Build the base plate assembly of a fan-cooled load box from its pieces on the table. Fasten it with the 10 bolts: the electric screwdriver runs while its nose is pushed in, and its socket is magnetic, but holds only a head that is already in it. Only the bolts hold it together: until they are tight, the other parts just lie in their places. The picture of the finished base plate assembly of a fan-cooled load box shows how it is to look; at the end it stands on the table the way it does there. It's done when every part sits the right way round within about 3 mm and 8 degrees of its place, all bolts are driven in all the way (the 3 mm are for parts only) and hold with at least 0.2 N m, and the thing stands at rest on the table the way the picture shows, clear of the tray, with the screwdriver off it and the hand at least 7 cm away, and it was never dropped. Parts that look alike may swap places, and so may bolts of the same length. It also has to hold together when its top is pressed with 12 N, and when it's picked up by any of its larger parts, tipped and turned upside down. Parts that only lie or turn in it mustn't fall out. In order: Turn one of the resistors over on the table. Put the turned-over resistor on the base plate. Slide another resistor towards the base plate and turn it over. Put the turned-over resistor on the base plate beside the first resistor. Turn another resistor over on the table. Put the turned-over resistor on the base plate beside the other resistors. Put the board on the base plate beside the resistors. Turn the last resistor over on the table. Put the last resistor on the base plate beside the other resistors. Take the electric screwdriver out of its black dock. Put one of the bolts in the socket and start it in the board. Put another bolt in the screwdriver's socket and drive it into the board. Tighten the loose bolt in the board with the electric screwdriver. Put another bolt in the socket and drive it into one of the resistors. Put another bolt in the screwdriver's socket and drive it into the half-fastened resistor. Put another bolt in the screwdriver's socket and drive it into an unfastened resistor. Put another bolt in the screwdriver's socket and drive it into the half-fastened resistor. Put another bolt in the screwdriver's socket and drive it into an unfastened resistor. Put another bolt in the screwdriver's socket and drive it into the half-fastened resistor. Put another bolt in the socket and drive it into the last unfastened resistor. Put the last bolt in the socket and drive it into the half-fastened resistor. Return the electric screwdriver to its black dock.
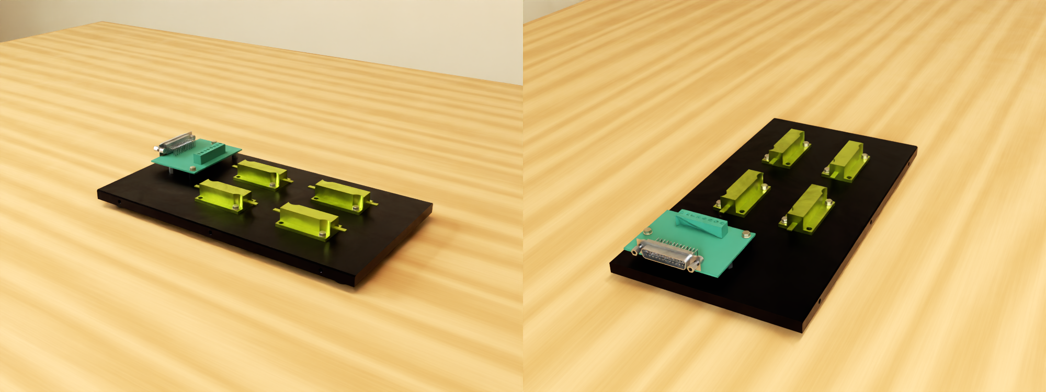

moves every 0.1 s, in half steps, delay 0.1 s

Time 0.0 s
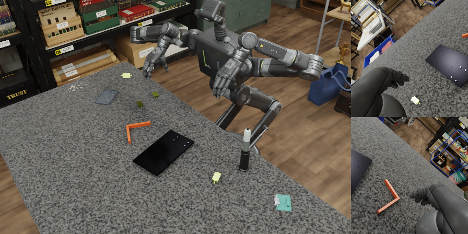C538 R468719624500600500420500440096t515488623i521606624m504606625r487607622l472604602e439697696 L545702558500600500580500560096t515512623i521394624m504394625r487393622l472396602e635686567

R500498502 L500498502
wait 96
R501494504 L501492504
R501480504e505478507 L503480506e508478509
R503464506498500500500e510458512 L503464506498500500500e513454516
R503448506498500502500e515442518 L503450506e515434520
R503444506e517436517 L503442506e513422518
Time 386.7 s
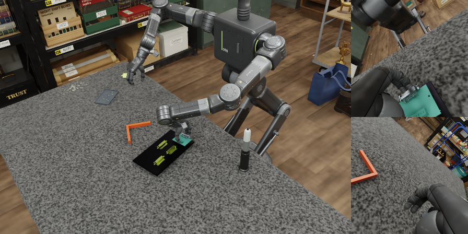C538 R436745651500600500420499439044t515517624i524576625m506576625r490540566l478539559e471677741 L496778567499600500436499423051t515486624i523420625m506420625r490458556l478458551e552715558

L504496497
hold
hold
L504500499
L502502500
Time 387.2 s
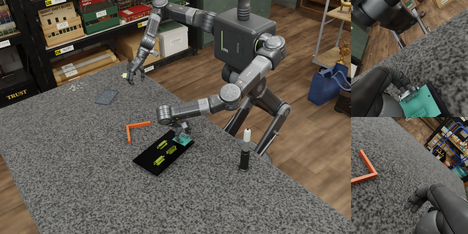C538 R436745651500600500420499439044t515517624i524576625m506576625r490540566l478539559e471677741 L496777567499600500436499423051t515486624i523420625m506420625r490458556l478458551e552715558

L502504498
L502502500
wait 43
Lm500506499
hold
hold
Lt500494500i500503500m500503500
Lt500499500i500500501m499500500
Lt500501500i500499500m500499500
Lt500502500i500498500m500498500
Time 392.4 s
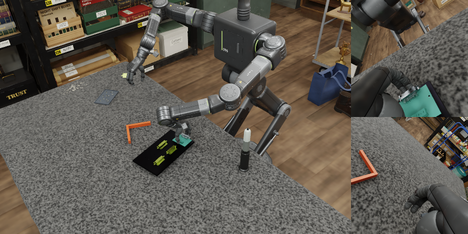C538 R436745651500600500420499439044t515517624i524576625m506576625r490540566l478539559e471677741 L496778567499600500436499423053t515487624i524419626m506419625r490458556l478458551e552715558

Lt500502500i500498500m500498500
Lt500503500i500497500m500497500
Lt500503500
Lr500501502l500501501
Lr500501504l501502503
Lr500503505l501502506
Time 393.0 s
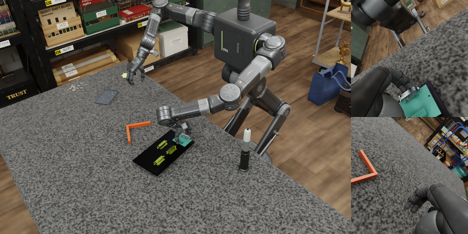C538 R436745651500600500420499439044t515517624i524576625m506576625r490540566l478539559e471677741 L496778567499600500436499423061t515491624i524416626m506416625r490458557l478459551e552715558

Lt500505500i500495500m500494500r500501506l500500504
Ll500501503
Lr500499503l500500502
Li500498500r500500502
L502496500t500505500i500495500m500496500r500500502l500500502
L504492499i500494500m500495500r500500502
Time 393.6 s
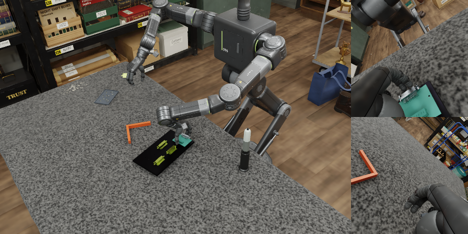C538 R436745651500600500420499439044t515517624i524576625m506576625r490540566l478539559e471677741 L496778567499600500436499423071t515496624i524411626m506410625r490459564l478460557e552715558

L504486499t500505500
L504478499t500505500i500495500m500495500l501500501
L502474500
L502474500
L502478500
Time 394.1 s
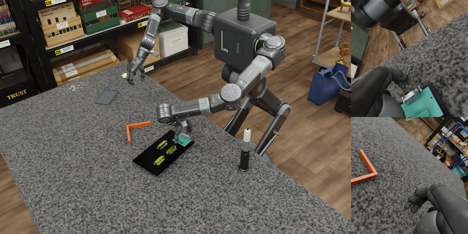C538 R436745651500600500420499439044t515517624i524576625m506576625r490540566l478539559e471677741 L496774567499600500436499423086t515504624i524402626m506403625r490459566l479461559e552714557

L502484500
L502488502
hold
hold
hold
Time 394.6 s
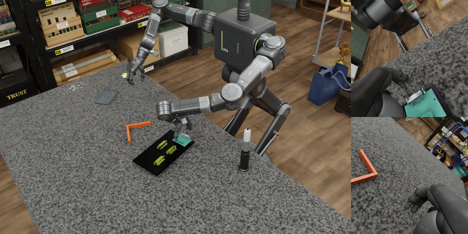C538 R436745651500600500420499439044t515517624i524576625m506576625r490540566l478539559e471677741 L496771567499600500436499423087t515504624i524402626m506402625r490459566l479460559e553713556

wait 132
L504492497
L506482497500496500500e502484489
L509478494500488500500
L514482487500478500500e523486470
L517488483500468500500
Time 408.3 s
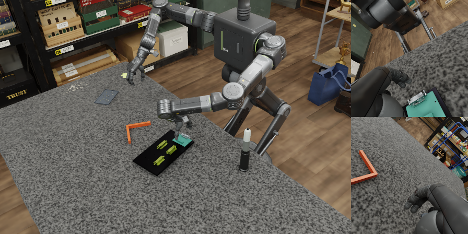C538 R436745651500600500420499439044t515517624i524576625m506576625r490540566l478539559e471677741 L497768566499600499440499420087t515504624i524402626m506402625r490459566l479460559e554711554

L518486477500462500500
L518486475502460500500
L520486476502460500500
L521486478500460500500
L523486478500460500500
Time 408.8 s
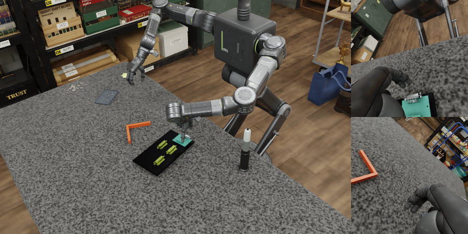C538 R436745651500600500420499439044t515517624i524576625m506576625r490540566l478539559e471677741 L501765560500600499470500405087t515504624i524402626m506402625r490459566l479460559e565711545

L522488476500458500500
L520488476500458500500
L520488474500460502500
L520486474500460502500
L522488476502460500500
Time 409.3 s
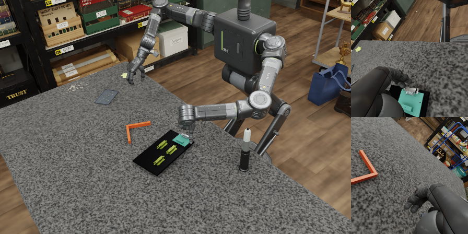C538 R436745651500600500420499439044t515517624i524576625m506576625r490540566l478539559e472677741 L506763554500600499506499400087t515504624i524402626m506402625r490459566l479460559e578712538

L523486478502460500500
L520486476500460500500
L520486474500458500500
L520488474500458500500
L520486474500460502500
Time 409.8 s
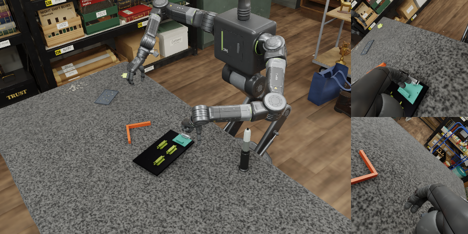C538 R436745651500600500420499439044t515517624i524576625m506576625r490540566l478539559e471677741 L511760548501600500541499409087t515504624i524402626m506402625r490459566l479460559e592712534

L520488476500460502500e553488487
L521488478500458500500
L521488478500460500500
L519486479500460500500
L519486479500460500500
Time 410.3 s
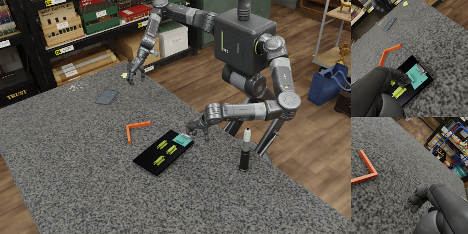C538 R436745651500600500420500439044t515517624i524576625m506576625r490540566l478539559e471678741 L516757542501600499571499429087t515504624i524402626m506402625r490459566l479460559e605710531

L519486481500460500500
L521488478500460502500
L520486476500458502500
L520486476500458500500
L519486479500460500500
